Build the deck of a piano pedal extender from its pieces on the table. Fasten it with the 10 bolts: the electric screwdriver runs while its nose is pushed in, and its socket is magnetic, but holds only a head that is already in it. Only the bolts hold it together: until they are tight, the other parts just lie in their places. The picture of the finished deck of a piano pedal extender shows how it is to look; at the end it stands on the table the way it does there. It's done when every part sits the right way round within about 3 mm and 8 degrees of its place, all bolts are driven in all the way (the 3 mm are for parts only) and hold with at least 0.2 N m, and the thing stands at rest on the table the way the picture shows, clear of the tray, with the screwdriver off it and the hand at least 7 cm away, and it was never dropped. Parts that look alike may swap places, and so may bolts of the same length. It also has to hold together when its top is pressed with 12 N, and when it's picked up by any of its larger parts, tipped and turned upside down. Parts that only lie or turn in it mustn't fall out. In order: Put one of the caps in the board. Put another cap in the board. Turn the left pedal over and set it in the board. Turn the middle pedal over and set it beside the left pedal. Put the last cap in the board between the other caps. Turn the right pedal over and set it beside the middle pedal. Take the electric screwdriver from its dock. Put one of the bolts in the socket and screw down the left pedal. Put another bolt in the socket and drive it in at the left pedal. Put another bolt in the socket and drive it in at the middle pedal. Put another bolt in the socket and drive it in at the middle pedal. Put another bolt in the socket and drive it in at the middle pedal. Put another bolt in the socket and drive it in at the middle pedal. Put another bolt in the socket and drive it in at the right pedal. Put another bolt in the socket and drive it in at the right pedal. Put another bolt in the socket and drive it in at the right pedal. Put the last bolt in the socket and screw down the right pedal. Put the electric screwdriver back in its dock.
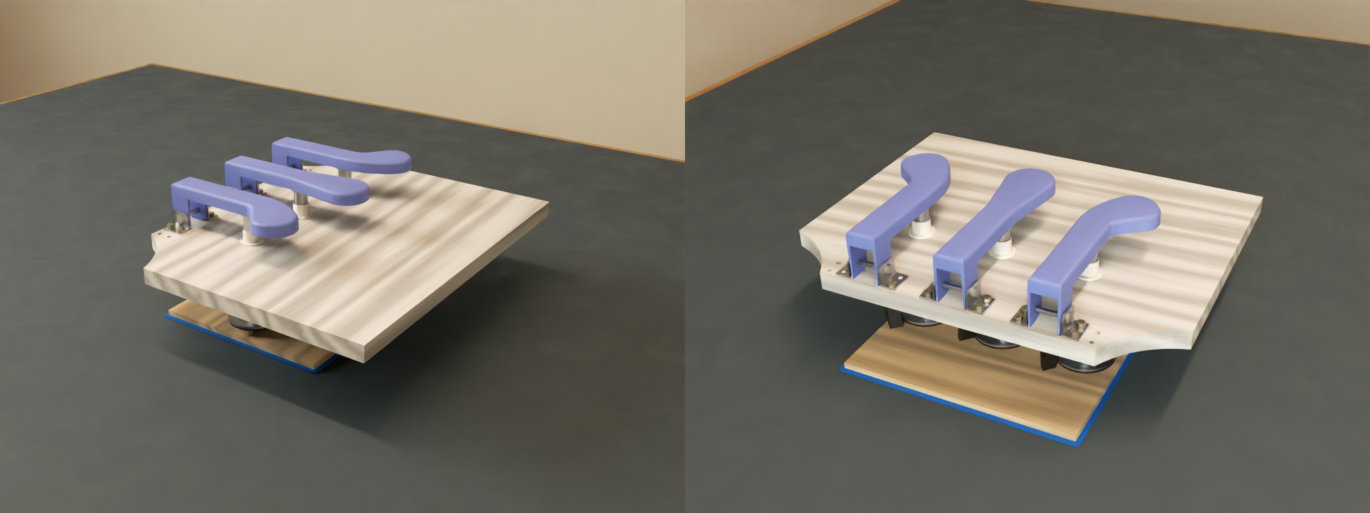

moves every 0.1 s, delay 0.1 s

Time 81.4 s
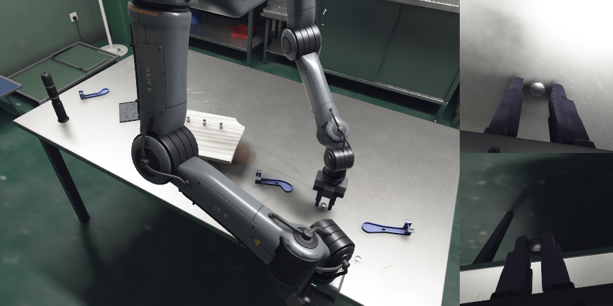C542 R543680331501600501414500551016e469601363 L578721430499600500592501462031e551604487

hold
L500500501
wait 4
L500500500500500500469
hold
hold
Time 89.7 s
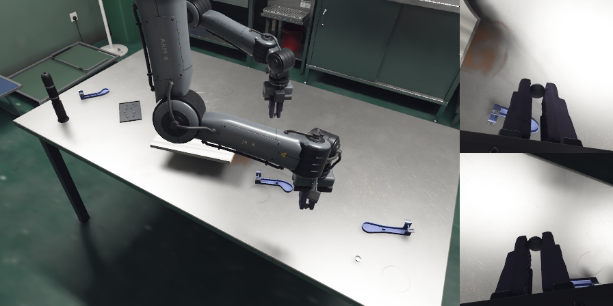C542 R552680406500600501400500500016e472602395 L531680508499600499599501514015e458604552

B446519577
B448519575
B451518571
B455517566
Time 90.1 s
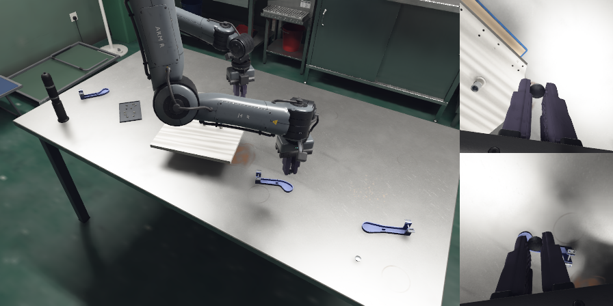C542 R544680434500600501402500479016e469602406 L503680530499600499594501534015e427604557

B459515560
B464514553
B469512544
B475510536
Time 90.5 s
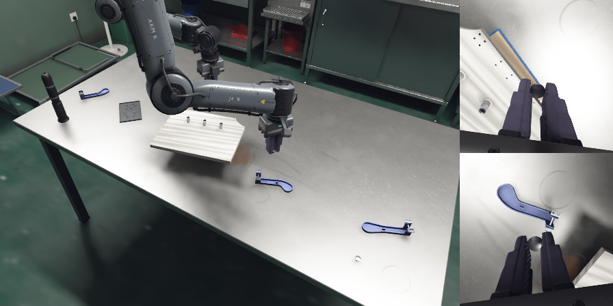C542 R532680458500600501408500461016e463602418 L474680545500600499586501551015e389604556

B482508527
B488505518
B495502508
hold
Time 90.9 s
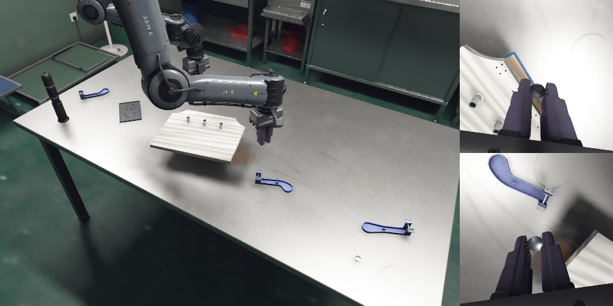C542 R527680465500600501410500456016e461602421 L464680548500600499583501557015e379604555

hold
hold
hold
hold
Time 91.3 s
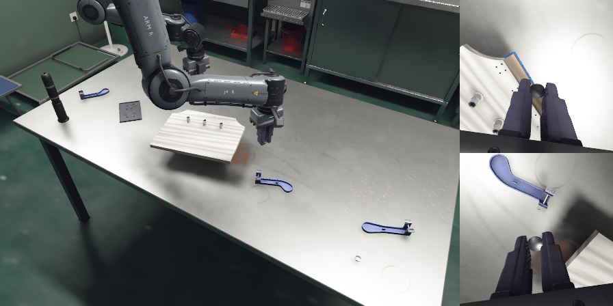C542 R528680465500600501410500456016e461602421 L465680548500600499583501556015e380604555

hold
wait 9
L500500498
L497500487500503500500
L493499475500506500500
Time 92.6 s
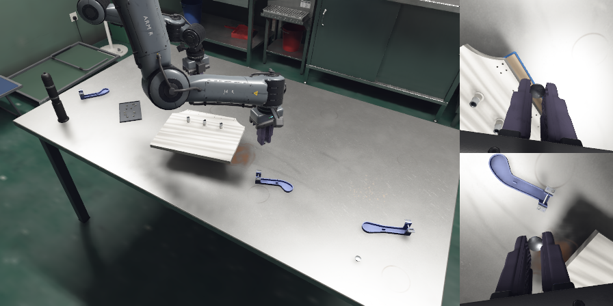C542 R528680465500600501410500456016e461602421 L465680547500600499583501556015e380604555

L491499466500508500500
L491499461500509500500
L491499458500509500500
L490500459499509500500
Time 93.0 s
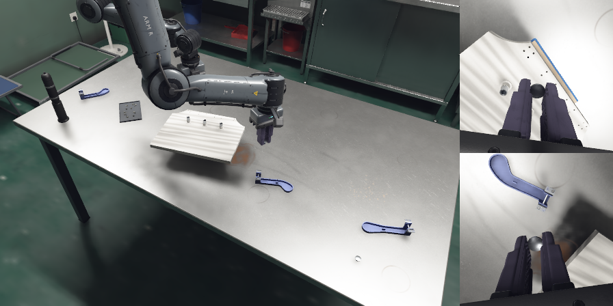C542 R528680465500600501410500456016e461602421 L461680532500600500589500545015e379604557

L491507466499507500500
L494514475500505500500
L497519487500503500500
L500519496
